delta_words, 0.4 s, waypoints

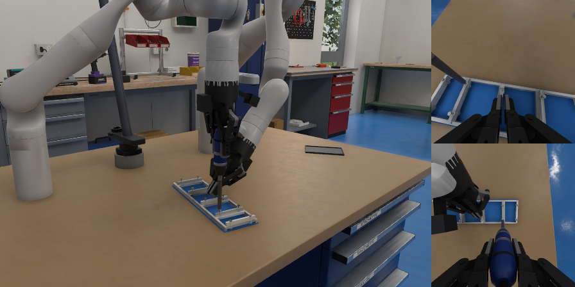R 14 219 792, 0 100 0, 48 0 -88, 31. L 3 359 883, -52 74 -42, -62 0 78, 4. Camera 408, 0 26 96, 100 -1 0

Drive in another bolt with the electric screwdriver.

R down 7 tipaway 0 close 30 L right 0 open 3
